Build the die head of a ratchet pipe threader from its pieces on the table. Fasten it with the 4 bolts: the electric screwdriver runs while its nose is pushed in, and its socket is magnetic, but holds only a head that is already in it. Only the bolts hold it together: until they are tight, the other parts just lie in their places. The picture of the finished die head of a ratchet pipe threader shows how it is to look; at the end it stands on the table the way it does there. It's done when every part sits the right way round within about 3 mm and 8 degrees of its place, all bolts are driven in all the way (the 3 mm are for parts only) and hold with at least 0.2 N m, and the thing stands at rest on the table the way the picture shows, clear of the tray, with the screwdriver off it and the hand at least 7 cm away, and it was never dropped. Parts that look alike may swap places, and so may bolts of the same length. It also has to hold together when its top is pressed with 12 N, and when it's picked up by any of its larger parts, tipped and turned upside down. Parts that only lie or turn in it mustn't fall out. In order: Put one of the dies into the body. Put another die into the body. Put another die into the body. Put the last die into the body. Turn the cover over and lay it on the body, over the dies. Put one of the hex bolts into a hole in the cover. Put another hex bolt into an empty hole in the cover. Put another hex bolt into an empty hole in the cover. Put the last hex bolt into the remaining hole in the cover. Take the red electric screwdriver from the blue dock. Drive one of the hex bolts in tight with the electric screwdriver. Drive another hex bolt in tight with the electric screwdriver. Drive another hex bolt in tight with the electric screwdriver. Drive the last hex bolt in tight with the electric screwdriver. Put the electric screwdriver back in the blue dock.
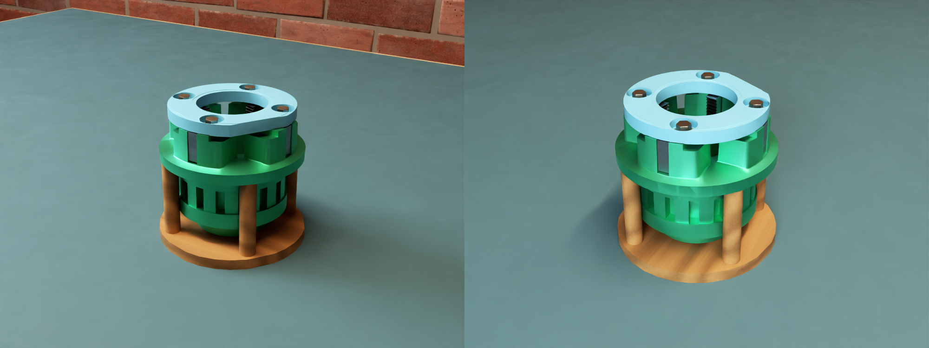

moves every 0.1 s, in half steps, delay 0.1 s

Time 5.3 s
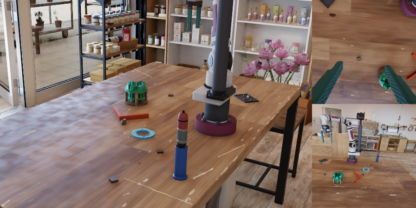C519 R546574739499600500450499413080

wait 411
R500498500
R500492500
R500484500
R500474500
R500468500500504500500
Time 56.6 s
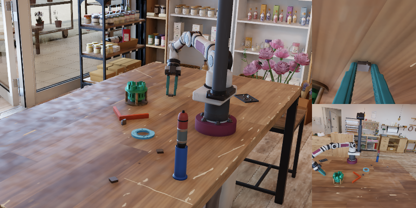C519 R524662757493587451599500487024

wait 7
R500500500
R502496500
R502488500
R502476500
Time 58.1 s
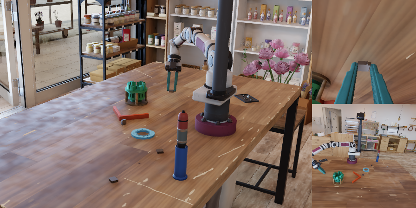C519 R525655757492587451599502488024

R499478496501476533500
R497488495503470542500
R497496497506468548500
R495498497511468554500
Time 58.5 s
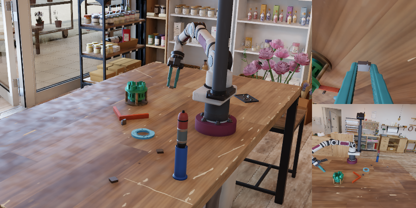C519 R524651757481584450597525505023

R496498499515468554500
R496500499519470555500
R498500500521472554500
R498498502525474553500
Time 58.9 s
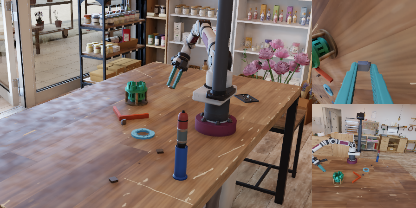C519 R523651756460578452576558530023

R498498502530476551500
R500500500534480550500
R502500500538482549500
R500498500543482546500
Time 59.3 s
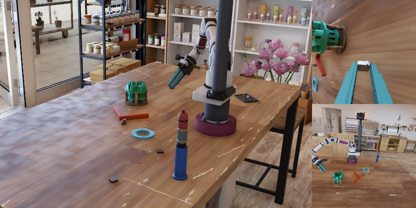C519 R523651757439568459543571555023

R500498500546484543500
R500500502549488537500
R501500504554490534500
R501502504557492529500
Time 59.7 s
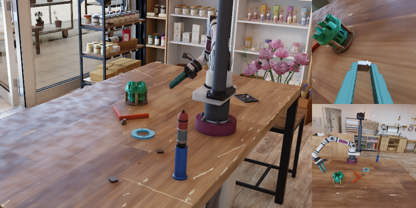C519 R523650757423558474514557581023

R501504504557494522500
R502510502552494513500
R503516503545496508500
R504522501536498506500
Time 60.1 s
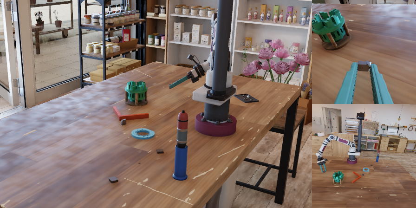C519 R523652758414551493504520598023

R504526501524498503500
R502528500513498499500
R500524500
R500520500
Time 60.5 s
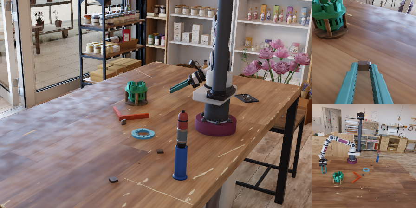C519 R524657758413550501502501600023

R500514500
R500508498
R500506498502500500514
R500504498502500502511
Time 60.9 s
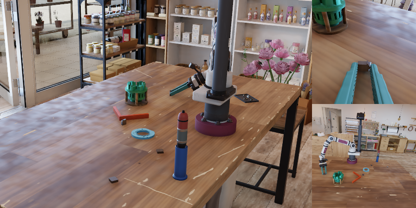C519 R524660758413550501502501600023

hold
R500500500
hold
hold
hold
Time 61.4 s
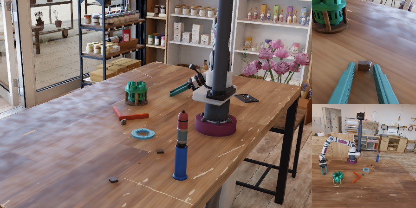C519 R524661758413549502502500600034

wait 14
R500500500499500496500
R500502500498500489500
R498502500500498482500
R498502498500496469500
R497502497498496461500
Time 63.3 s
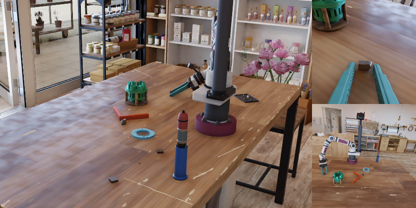C519 R524661758417556501501501600034

R496502499499498457500
R496500501500498461500
R497498503502498472500
R499498504502498482466
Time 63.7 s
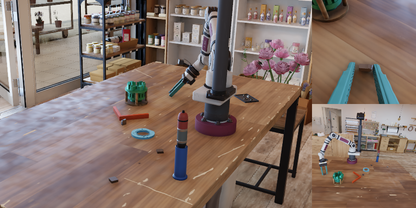C519 R523661757436577499499501600034

R500498502
R500498500500500498500
R500500500
hold
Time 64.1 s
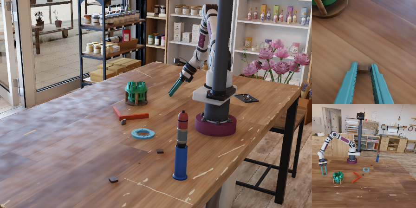C519 R523661758443582499499500600024

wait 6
R500498500
R500492500
R500484500
R500476500
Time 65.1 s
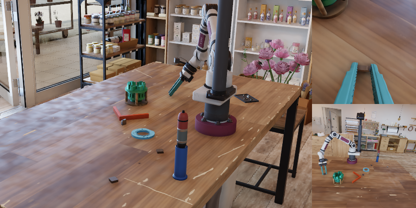C519 R523660758443582499499500600024

R498466498
R493456492500496500500
R488448489502492500500
R479444481502486498500
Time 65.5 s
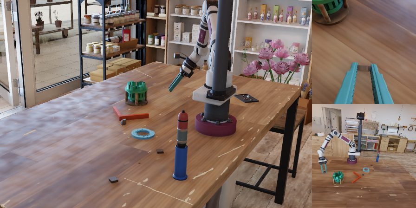C519 R522653757443582499498500600024

R469440471502480498500
R457438460502472498500
R447440450505466497500
R441446442505464495500
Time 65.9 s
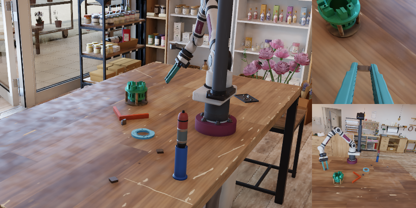C519 R516641751445583494484497599024

R438450437503460495500
R438456437501456494500
R438466436502456492500
R437480433502456490500
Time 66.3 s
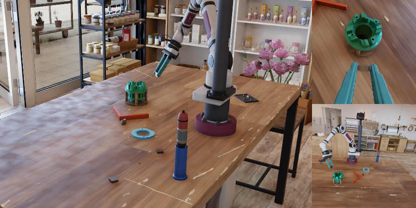C519 R503630739452586482457495590024

R439494440500460490500
R449508450500466490500
R463518463500474492500
R476524477499482496500
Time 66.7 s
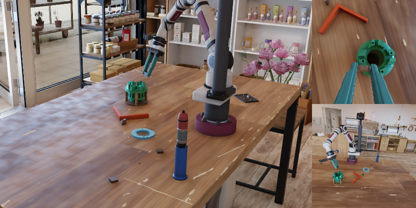C519 R491628726467590471433499574024

R486522487498490498500
R495518495500496500500
R498512498
hold
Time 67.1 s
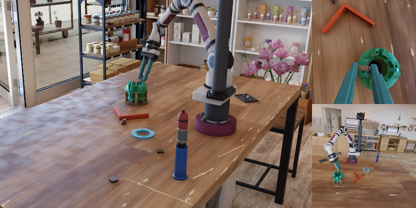C519 R488633723472590468426501568024

hold
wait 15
R500504500
R500508500500500498500
R500510500
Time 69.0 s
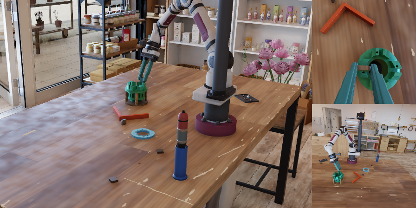C519 R488634723471590468426500568024

R500510500
R500510498
R500508498
R500508500
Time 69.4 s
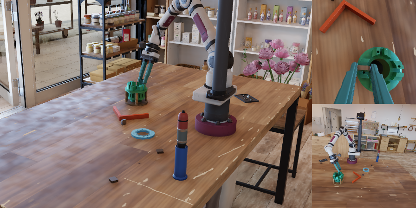C519 R488636722472591468426501568024

R500506500
R498504500
hold
R498502498
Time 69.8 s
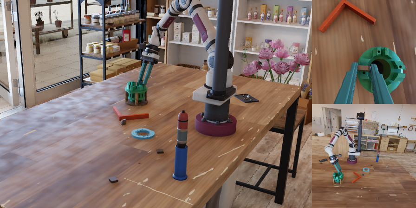C519 R488637722472591468426501568024

R497502497
R497502497
R498502498
hold
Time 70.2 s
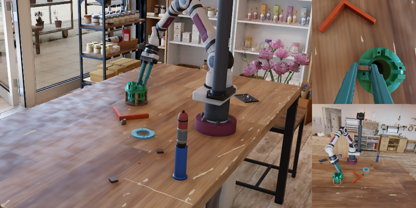C519 R487637722473591469426501568024

hold
R500502498
R500504500
hold
R500502500
hold
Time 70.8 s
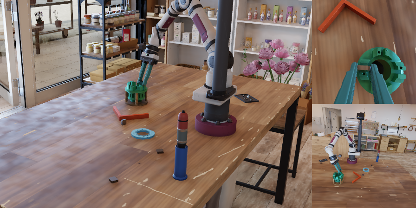C519 R488638722472591468426501568024

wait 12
R500502500498500500500
R500502500493500505500
R502504500490500510500
R502504500489500512500
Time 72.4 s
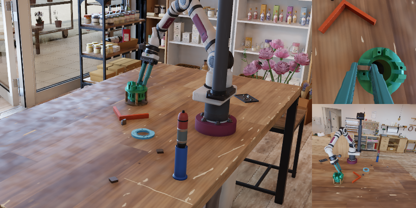C519 R488638722471590466426502568024

R502506502488500510500
R502506502490498508500
R502506502494500507500
R502508502499500506500
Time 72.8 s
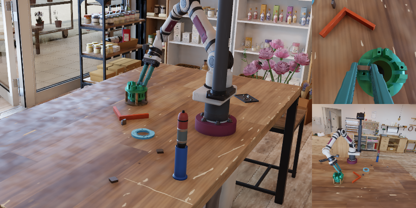C519 R488639722464583458426502567024

R500510502
R500510502
R500508502
R500508502
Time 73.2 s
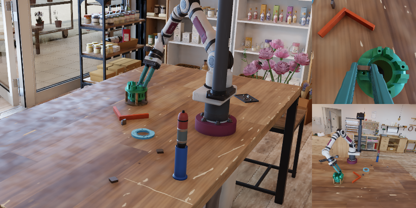C519 R488641722462582458426500567024

R500508502
hold
hold
hold
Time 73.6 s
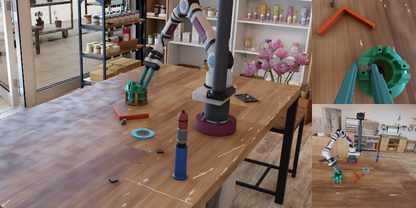C519 R487642722462582458426500567024

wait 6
R502500500500498500515
R502500500500498500504
R502500500500500500500
hold
R500500500
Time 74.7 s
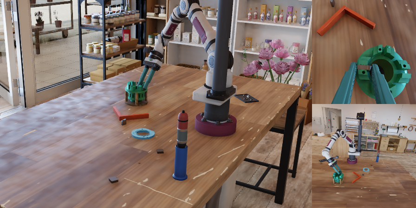C519 R488642722462582457426500567028

R498498502
R498496502
R496496501
R495498503
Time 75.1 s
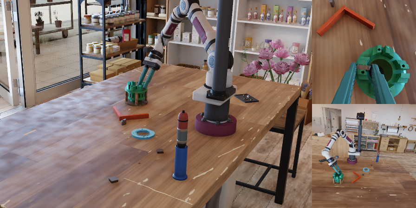C519 R487642723462582458426500567028

hold
R498500502500500500503
R500500502
R504500499
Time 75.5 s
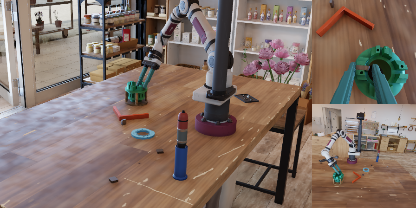C519 R487642723462582457426501567032

hold
hold
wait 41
R500494500
R500488500
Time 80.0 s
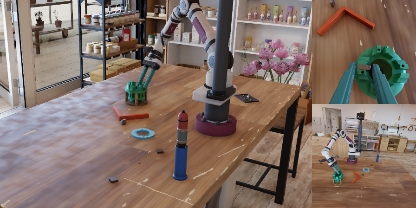C519 R487642723462582457426500567032

R500480498
R499472496
R497464485500498502500
R493462474497496503500
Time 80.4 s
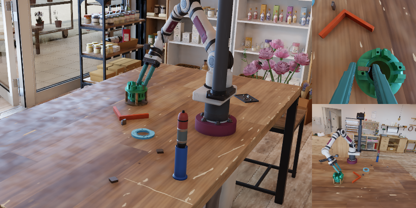C519 R487638722462582458426500567032

R487468456495492505500
R483474437492488509504
R481482416490486510500
R481488400488482510500
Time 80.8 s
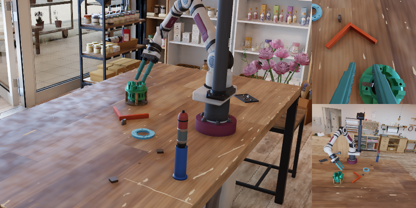C519 R485631713461579453422499563032

R482494394486482509500
R484498392483482511500
R491500390483482511500
R497498389484482509500
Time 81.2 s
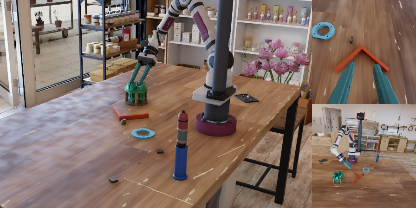C519 R481629692462572442415498553036

R501502392484482507500
R502508394484482507504
R504510395485482505500
R511510394485482503500
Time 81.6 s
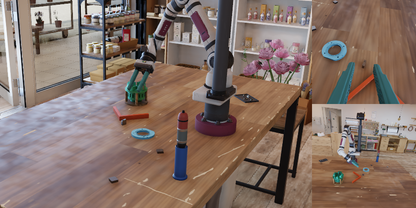C519 R481630668467564430409498542036

R517512393485482503500
R521514394487480503500
R526516397487480501500
R530518400488480499500
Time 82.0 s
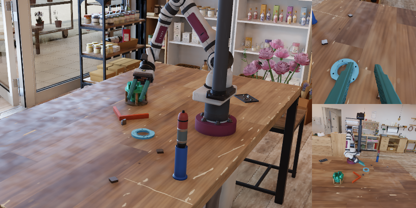C519 R484632646475556421404500530040

R534520401490480500500
R538524400490480500500
R544524401492478500500
R550524402494476501500
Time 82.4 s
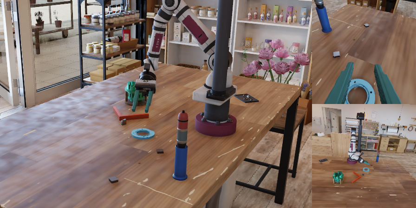C519 R491637624487550414401501516040

R552528409494476501500
R555534418496476501500
R552536429498478502500
R546536438498480502500
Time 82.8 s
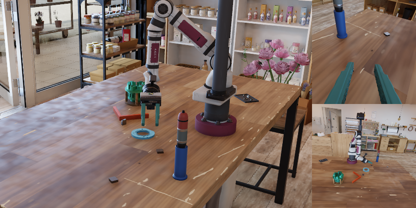C519 R501643605502547412400501498040

R535534452500484500500
R525532469500490500500
R514526485500494502500
R506518493
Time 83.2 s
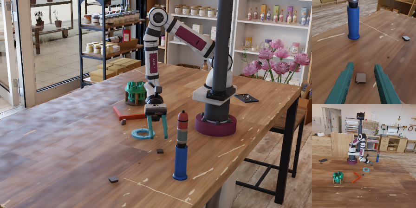C519 R509650594512547412401501487040

hold
hold
hold
R500502500
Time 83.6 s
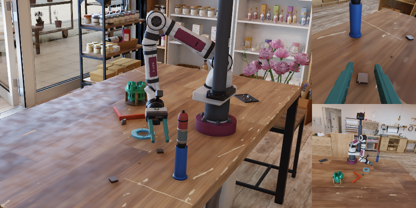C519 R510652593513547412401500485040

hold
R500500500
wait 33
R500504500
R500510500500500500495
